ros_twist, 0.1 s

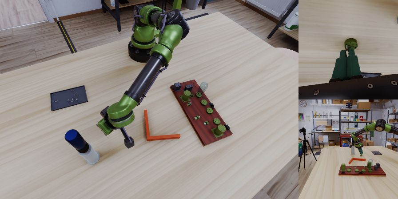R 342 -349 39, -41 -12 -90, 30 -95 -1, 5. Camera 622 -380 588, -45 34 -83, 52 85 7

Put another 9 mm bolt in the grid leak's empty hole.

twist: {linear: {x: 0.001, y: 0.001, z: 0.006}, angular: {x: 0.00, y: 0.00, z: 0.00}}
gripper: {position: 0.006}
